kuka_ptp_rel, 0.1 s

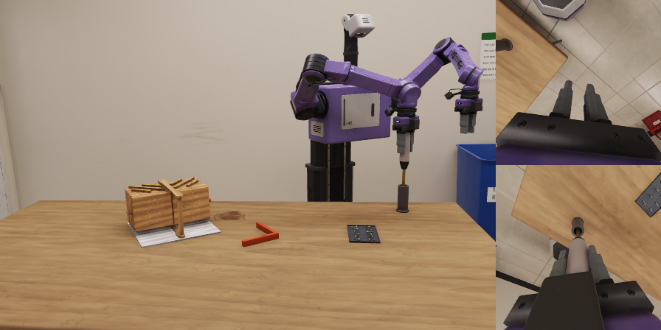R joints 127 20 59 100 -33 -84 74, 463 -44 999, 0 0 -100, 26 -97 0, 36. L joints 159 39 23 111 -23 -81 56, 460 261 1043, 0 0 -100, 0 100 0, 24. Torso joints 730. Base. Camera 1775 -1192 1324, -91 36 -21, 38 93 -4

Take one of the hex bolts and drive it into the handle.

R: PTP_REL {A1 1.41, A2 0.09, A3 0.95, A4 -1.29, A5 2.68, A6 -2.88, A7 0.30}
R: GRIP(1.3)
